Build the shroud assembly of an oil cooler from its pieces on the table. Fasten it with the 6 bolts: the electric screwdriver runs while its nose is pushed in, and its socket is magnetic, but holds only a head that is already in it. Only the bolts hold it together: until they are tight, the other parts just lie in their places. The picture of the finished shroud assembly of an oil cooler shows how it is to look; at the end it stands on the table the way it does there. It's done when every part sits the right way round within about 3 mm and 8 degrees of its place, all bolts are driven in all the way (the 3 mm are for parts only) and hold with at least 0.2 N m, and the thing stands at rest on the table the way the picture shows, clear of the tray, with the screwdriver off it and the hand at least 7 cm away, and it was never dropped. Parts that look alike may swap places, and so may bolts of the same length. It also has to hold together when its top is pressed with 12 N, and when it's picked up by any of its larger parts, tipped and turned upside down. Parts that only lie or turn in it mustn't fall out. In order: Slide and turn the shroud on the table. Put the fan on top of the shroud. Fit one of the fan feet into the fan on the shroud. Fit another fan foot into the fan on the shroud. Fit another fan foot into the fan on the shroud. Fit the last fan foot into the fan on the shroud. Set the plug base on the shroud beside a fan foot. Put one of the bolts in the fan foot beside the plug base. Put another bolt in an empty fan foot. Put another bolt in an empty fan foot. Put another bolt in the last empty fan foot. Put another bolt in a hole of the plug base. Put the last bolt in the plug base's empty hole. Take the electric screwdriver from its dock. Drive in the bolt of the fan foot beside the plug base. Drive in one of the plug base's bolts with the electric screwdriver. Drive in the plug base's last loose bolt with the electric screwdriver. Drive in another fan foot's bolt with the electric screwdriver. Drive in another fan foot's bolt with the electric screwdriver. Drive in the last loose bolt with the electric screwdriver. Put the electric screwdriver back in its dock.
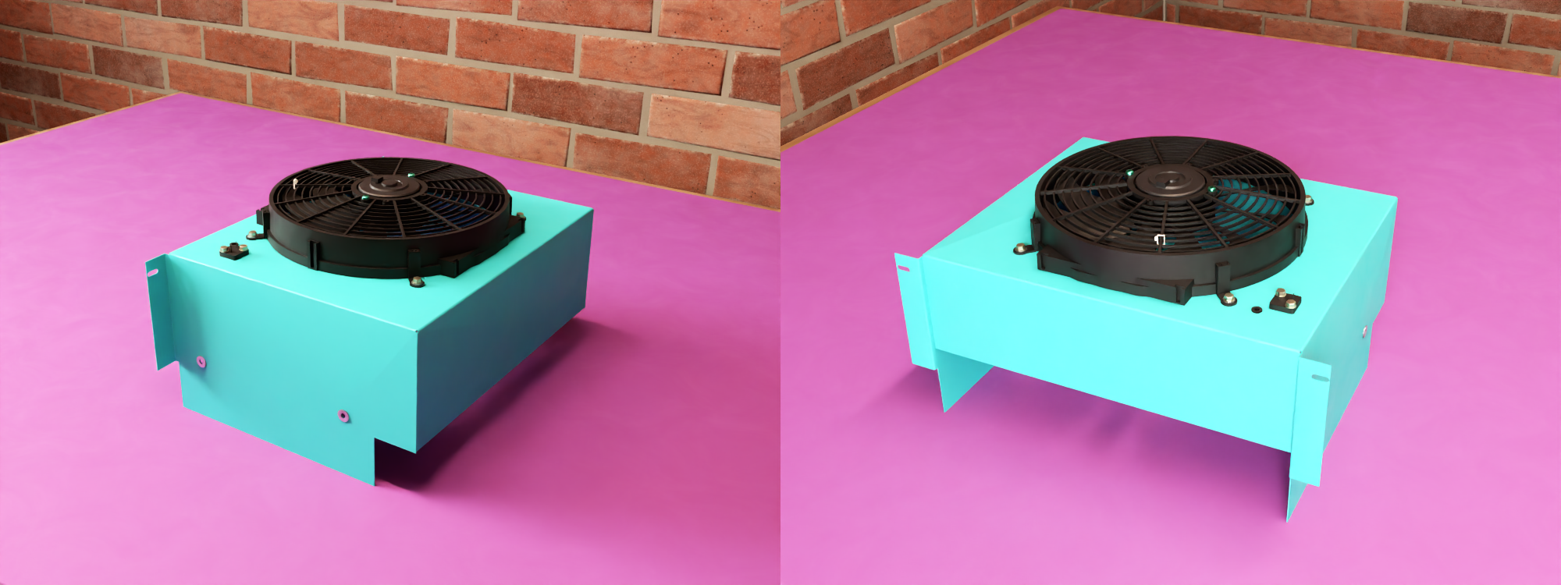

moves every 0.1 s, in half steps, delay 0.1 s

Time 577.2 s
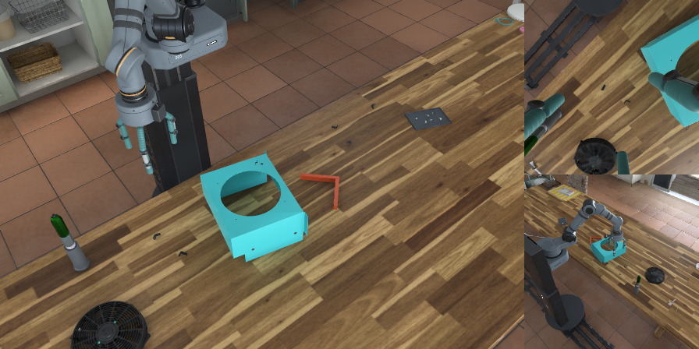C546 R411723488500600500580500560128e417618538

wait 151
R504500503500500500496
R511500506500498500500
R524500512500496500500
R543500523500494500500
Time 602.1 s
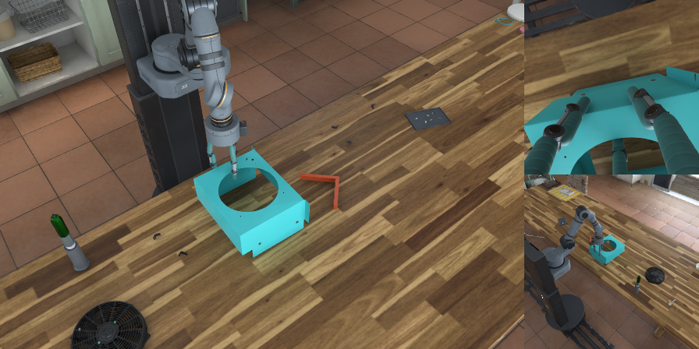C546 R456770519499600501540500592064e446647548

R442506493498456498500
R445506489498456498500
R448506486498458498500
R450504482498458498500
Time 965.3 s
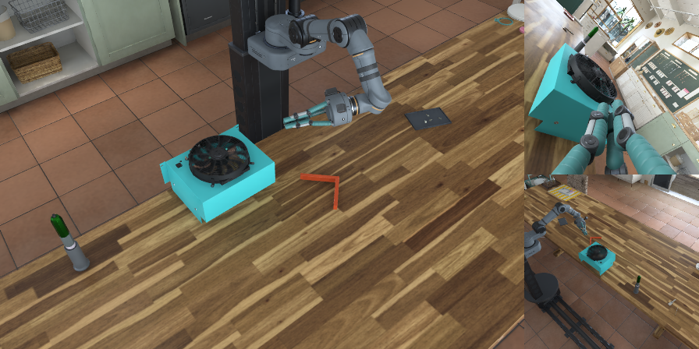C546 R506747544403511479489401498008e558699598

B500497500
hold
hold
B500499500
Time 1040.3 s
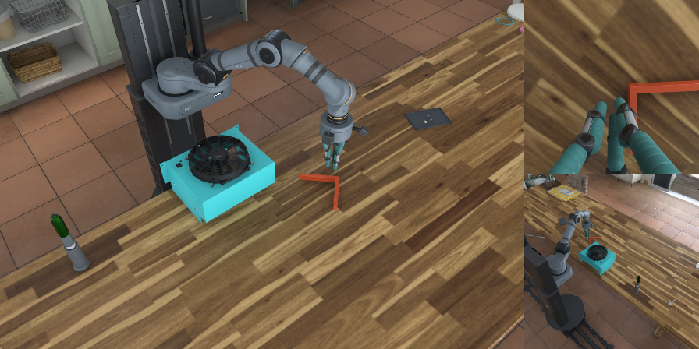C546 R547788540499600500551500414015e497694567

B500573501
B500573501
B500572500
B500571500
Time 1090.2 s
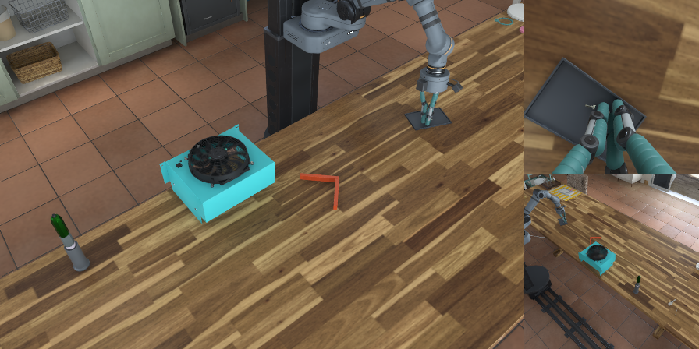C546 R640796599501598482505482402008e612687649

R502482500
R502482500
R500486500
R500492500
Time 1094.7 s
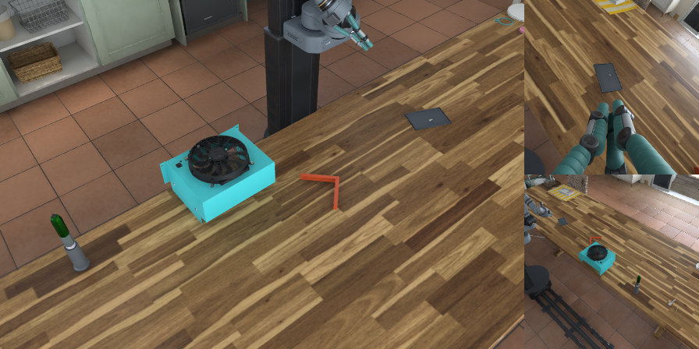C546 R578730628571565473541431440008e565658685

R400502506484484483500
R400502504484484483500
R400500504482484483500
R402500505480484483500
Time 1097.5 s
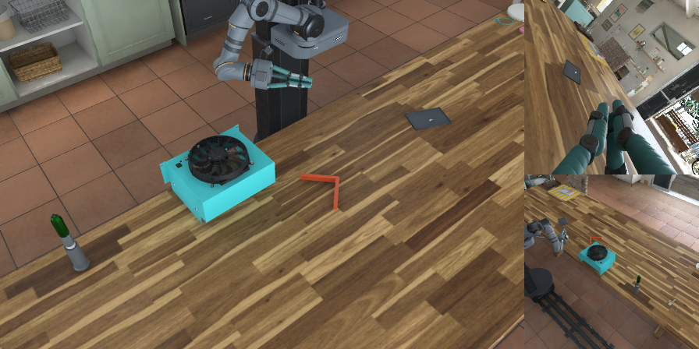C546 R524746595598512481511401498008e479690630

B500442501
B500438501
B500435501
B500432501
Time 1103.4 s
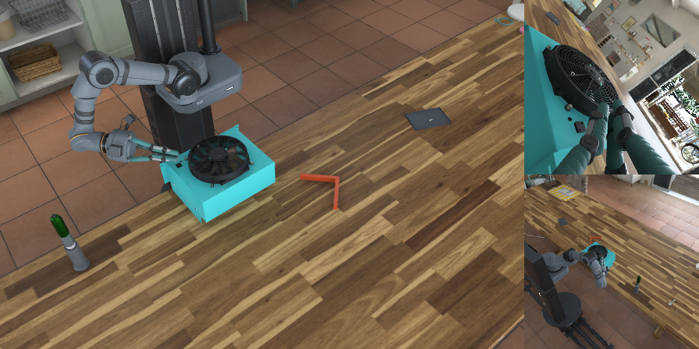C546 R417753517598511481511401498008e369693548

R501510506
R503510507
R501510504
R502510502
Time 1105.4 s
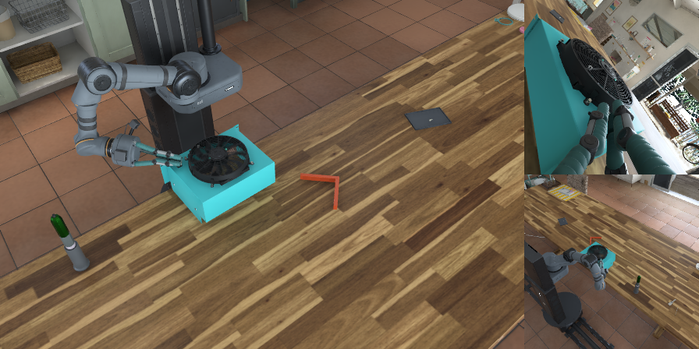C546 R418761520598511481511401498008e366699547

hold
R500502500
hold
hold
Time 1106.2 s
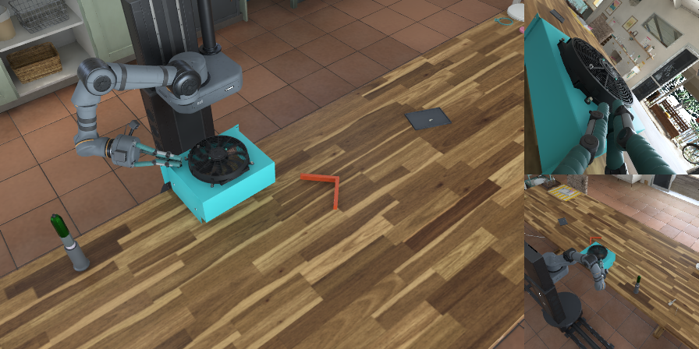C546 R418761520598511481511401498008e366699547

hold
hold
hold
hold
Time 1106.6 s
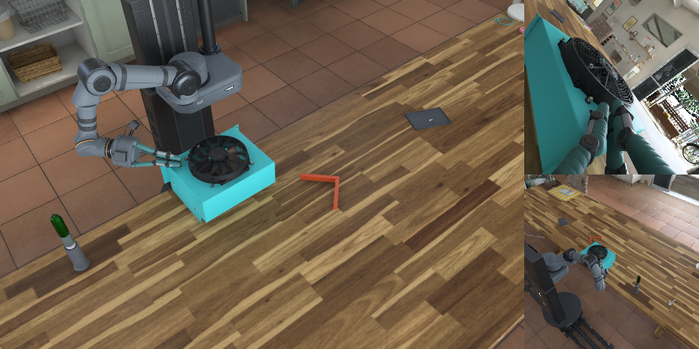C546 R418761520598511481511401498008e366699547

hold
hold
hold
R500502500
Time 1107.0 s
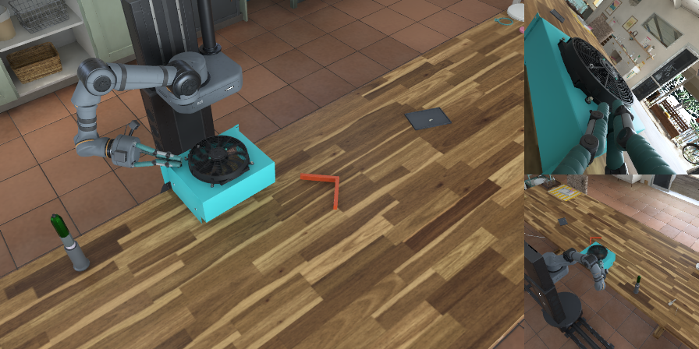C546 R418761520598511481511401498008e366699547

hold
hold
hold
R500502500
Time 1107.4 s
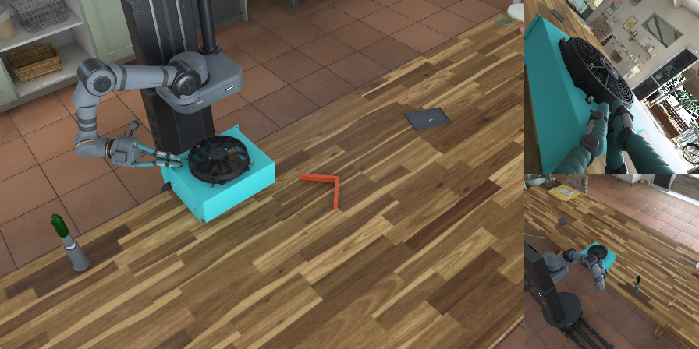C546 R418762520598511481511401498008e366700547

hold
hold
hold
hold
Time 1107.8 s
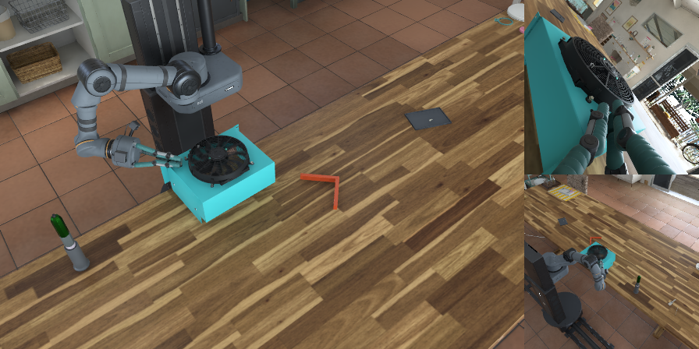C546 R418762520598511481511401498008e365700547

hold
Re487496494
hold
R500502500
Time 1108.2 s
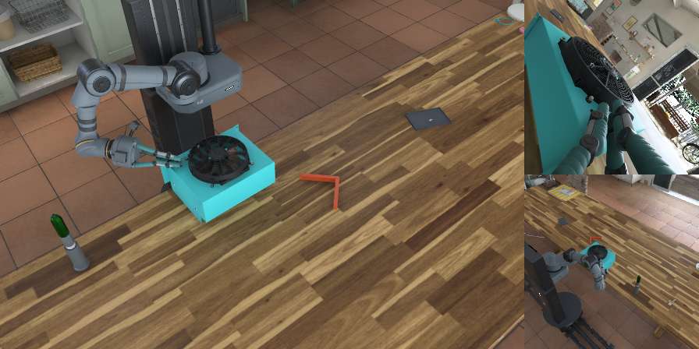C546 R418762520598511481511401498008e364699547

hold
hold
hold
R500500500
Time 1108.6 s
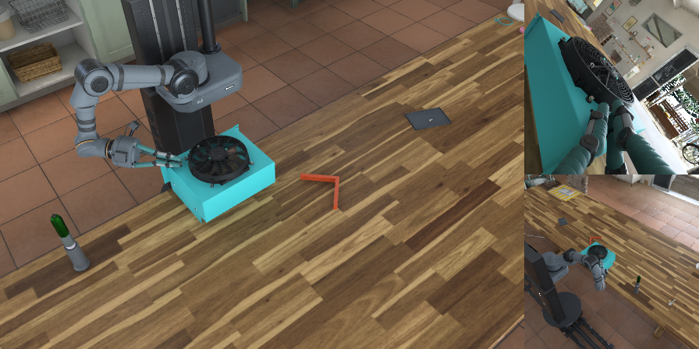C546 R418762520598511481511401498008e364699546

hold
hold
hold
hold
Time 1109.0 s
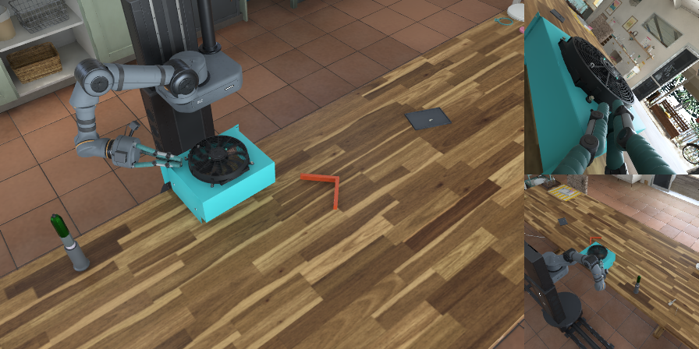C546 R418762520598511481511401498008e364699546

hold
hold
hold
hold
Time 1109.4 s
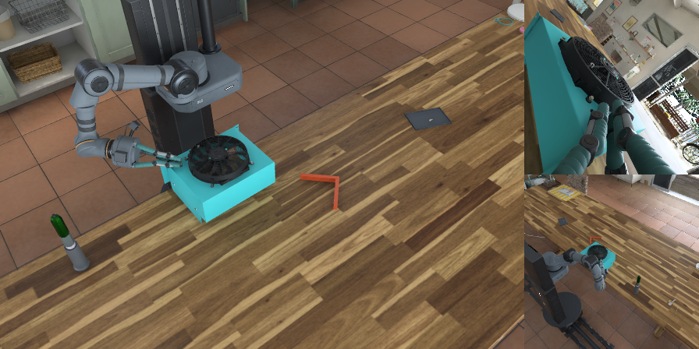C546 R418762520598511481511401498008e364699546

hold
R500502500
hold
hold
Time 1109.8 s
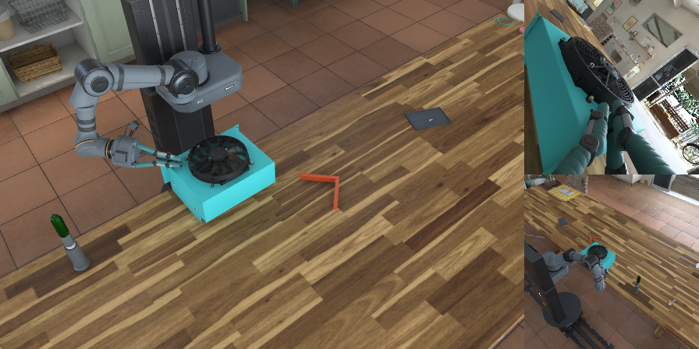C546 R418762520598511481511401498008e364699546

hold
hold
hold
hold
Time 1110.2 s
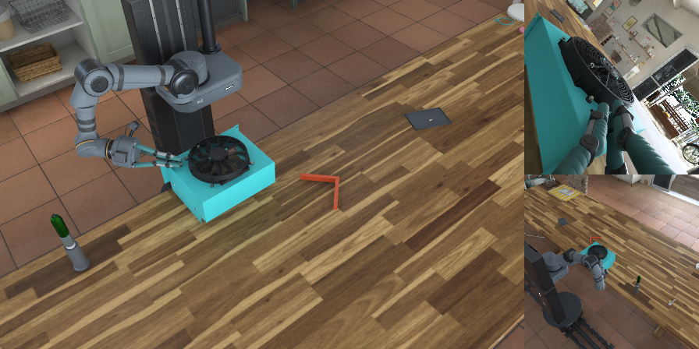C546 R418762520598511481511401498008e364699546

hold
hold
hold
hold
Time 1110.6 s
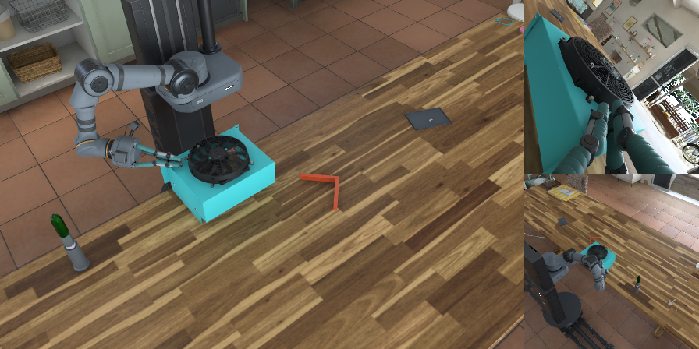C546 R418762520598511481511401498008e364699546

Re492496497
hold
hold
hold
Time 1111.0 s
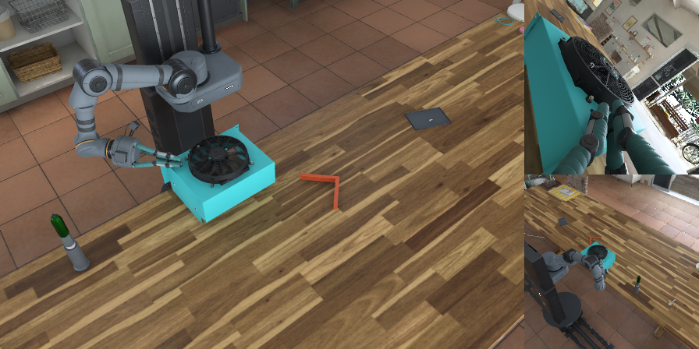C546 R418762520598511481511401498008e363699546

hold
hold
hold
hold
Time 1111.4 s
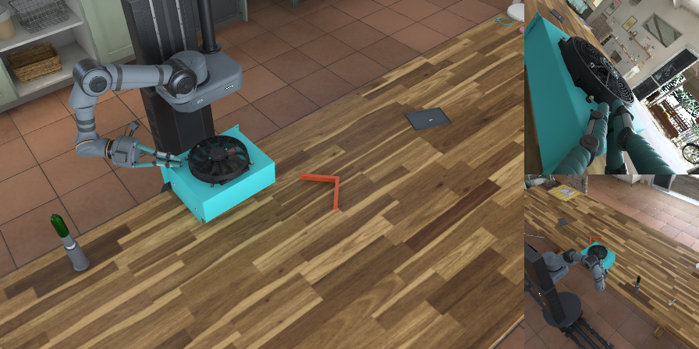C546 R418762520598511481511401498008e363699546

hold
hold
hold
hold
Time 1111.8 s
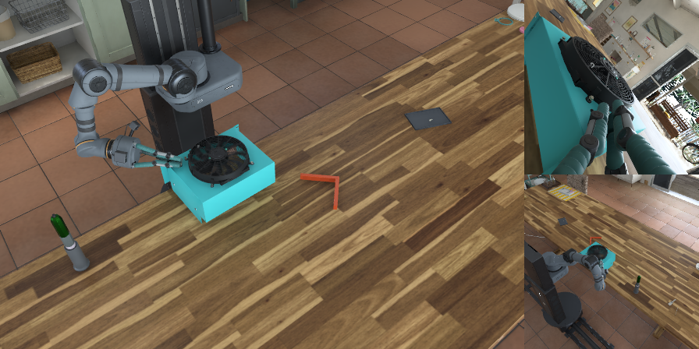C546 R418762520598511481511401498008e363699546

hold
hold
hold
hold
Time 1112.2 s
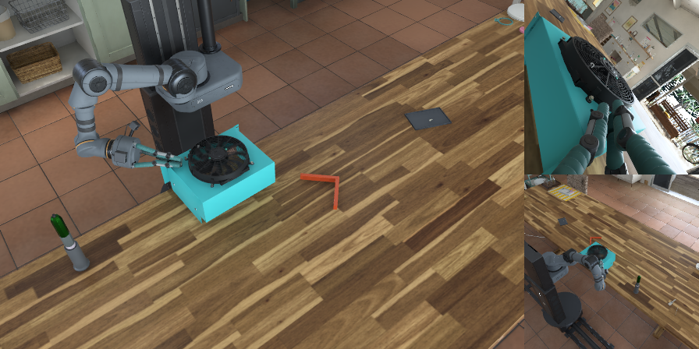C546 R418762520598511481511401498008e363699546

hold
hold
hold
hold
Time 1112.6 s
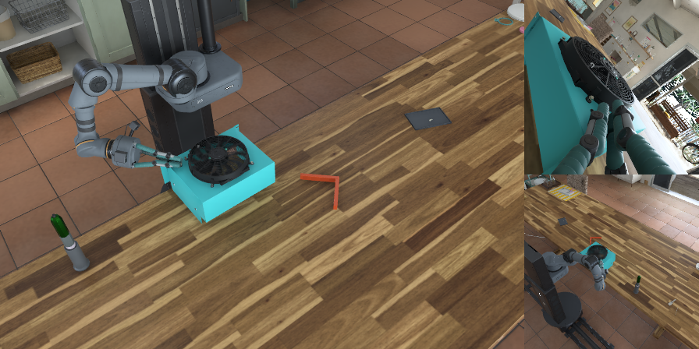C546 R418762520598511481511401498008e363699546

hold
hold
hold
hold
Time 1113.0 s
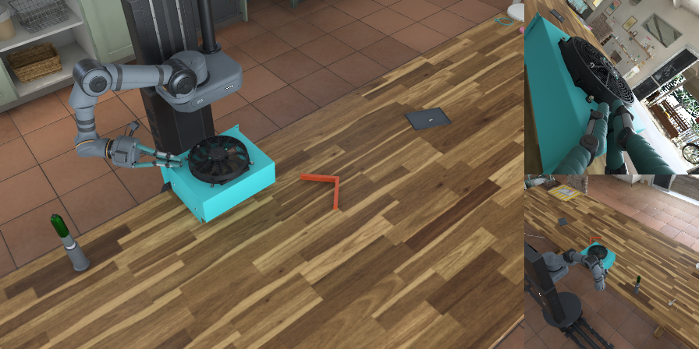C546 R418762520598511481511401498008e363699546

hold
hold
hold
hold
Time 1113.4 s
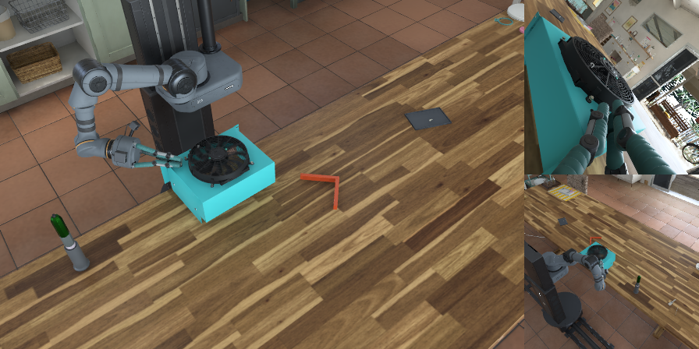C546 R418762520598511481511401498008e363699546

hold
hold
hold
hold
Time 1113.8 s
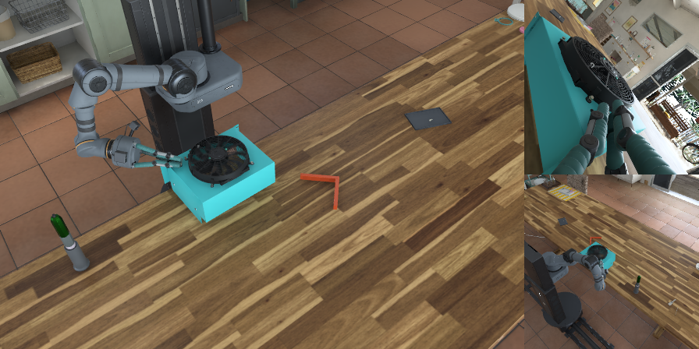C546 R418762520598511481511401498008e363699546

hold
hold
hold
hold
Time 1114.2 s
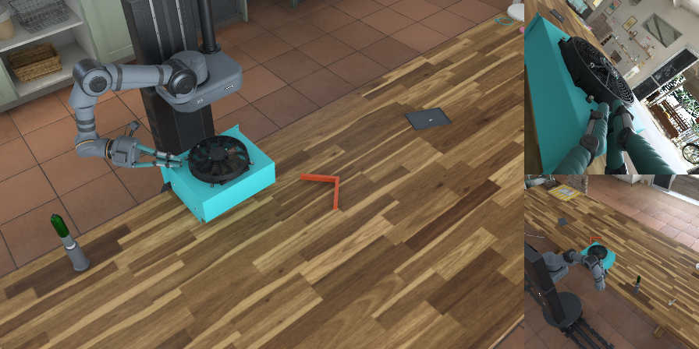C546 R418762520598511481511401498008e363699546

R500500500500500500507
hold
hold
hold
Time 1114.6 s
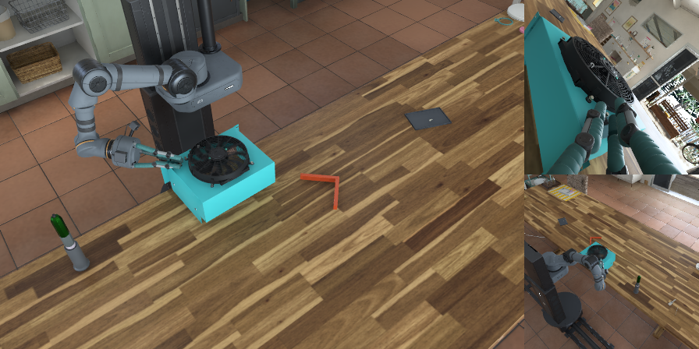C546 R418762520598511481511401498015e363699546

hold
R500496500
R498490502
R495480503
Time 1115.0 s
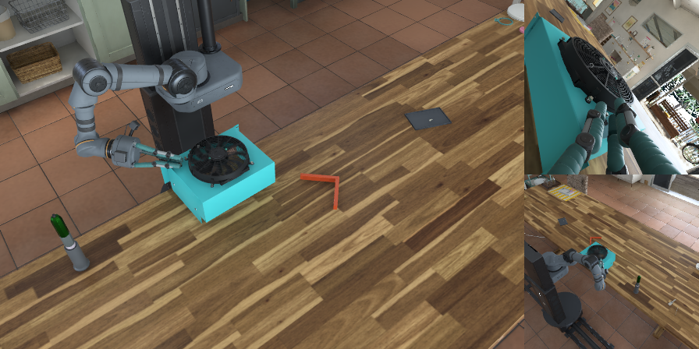C546 R418761520598511481511401498015e363698546

R494468501502500500500
R504456499510502504500
R516446499519504507500
R533430500530506511500
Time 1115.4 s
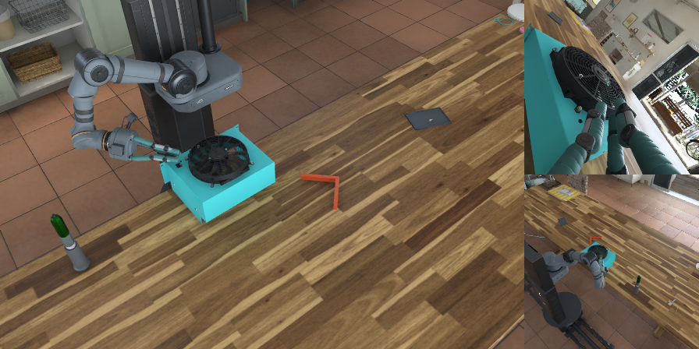C546 R418753520597515481513401492015e366692548

R543420499540508515500
R555422497544508518500
R568434496546510516500
R582454496546514516500
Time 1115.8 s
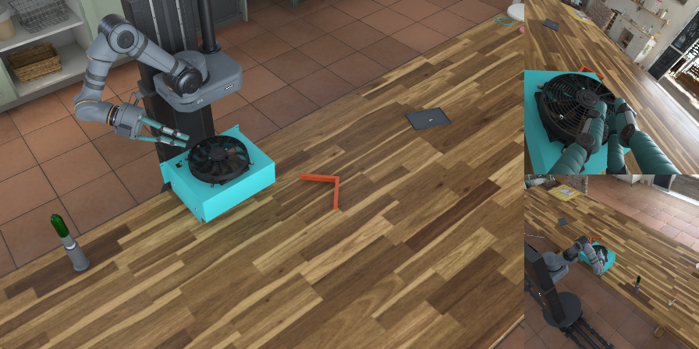C546 R428737519592534481525411462015e387671557

R592474496542518517500
R596492494540518517500
R596502494540520515500
R594506494536524516500
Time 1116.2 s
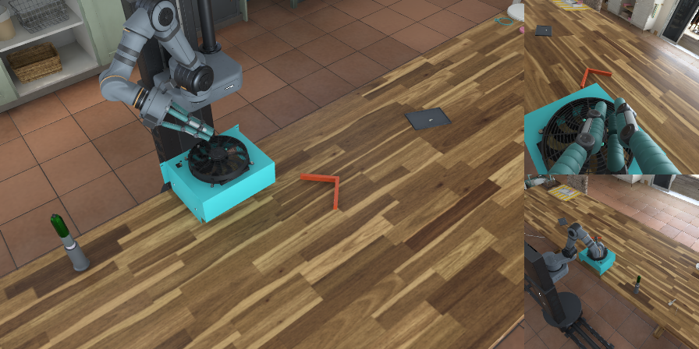C546 R449732518584552483529432433015e414661567

R594504494533526518500
R596500494531528518500
R595500492529530519500
R594502494529530519500
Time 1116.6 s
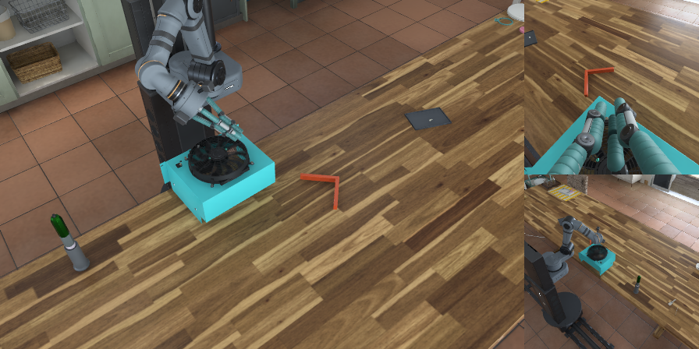C546 R470733517573567483521455413015e434658577

R598502495529532519500
R599502493529532519500
R599504493529530519500
R597512492531532520500
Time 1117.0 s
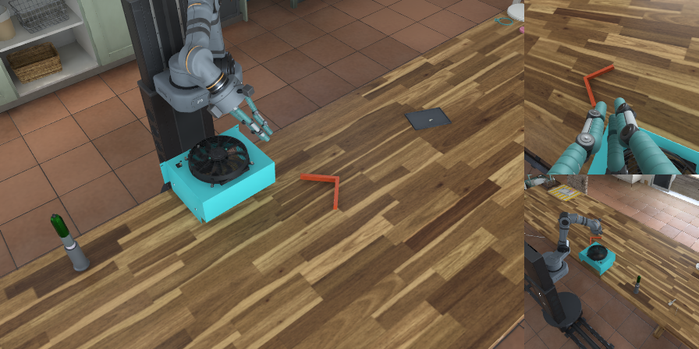C546 R491734516558580485505479402015e448658583

R590522493531534520500
R576550495525538521500
R558578496518542523500
R537594496514542523500
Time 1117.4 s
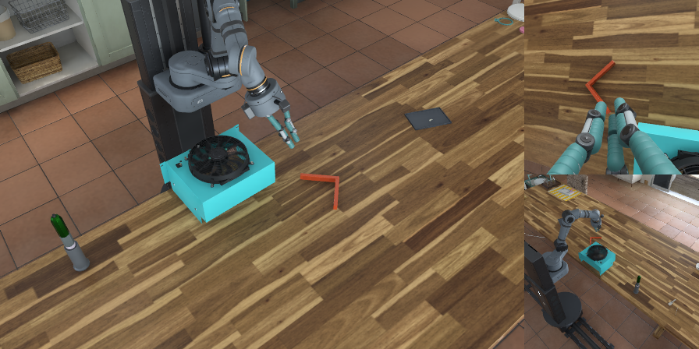C546 R509742514541591491480499402015e460662577

R523600498512540522500
R517600497512540522500
R517600497512540522500
R517600497512538522500
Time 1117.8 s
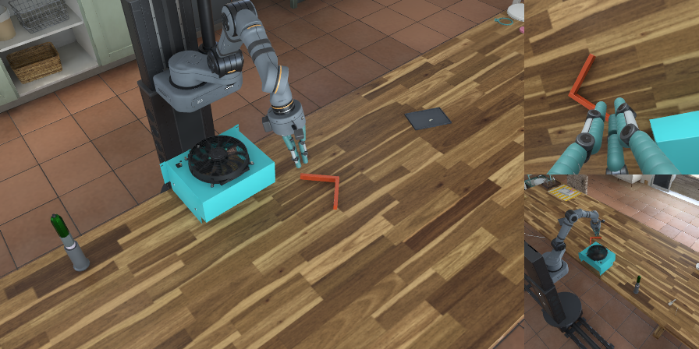C546 R515763514522597491451503413015e473670571

R517598497512538522500
R515588496511534520500
R513574498509528516500
R509552497506520511500
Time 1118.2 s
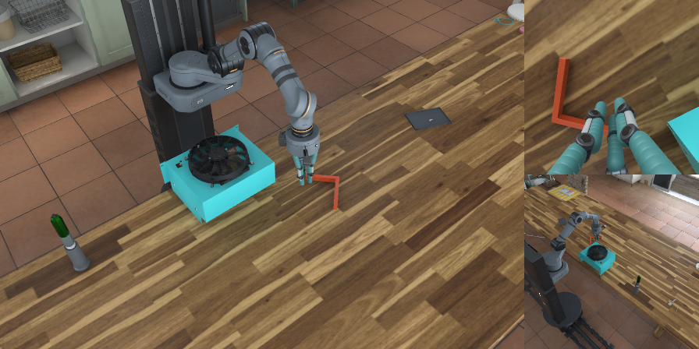C546 R519782513505600497430501429015e485684562

R504530499503512507500
R500512500502506502500
R500502500500502500500
hold
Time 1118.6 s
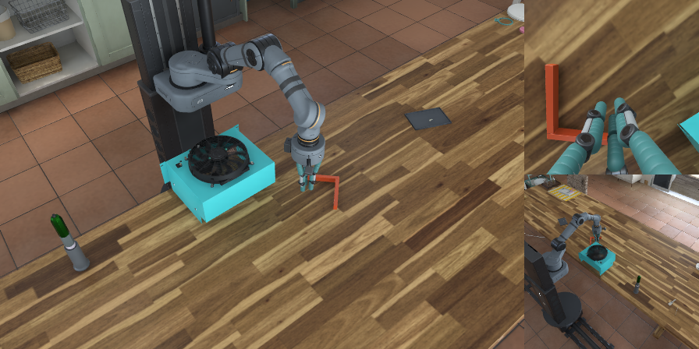C546 R520788513500600500424500435015e490691558

hold
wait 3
B500503500
B500509500
B500517500
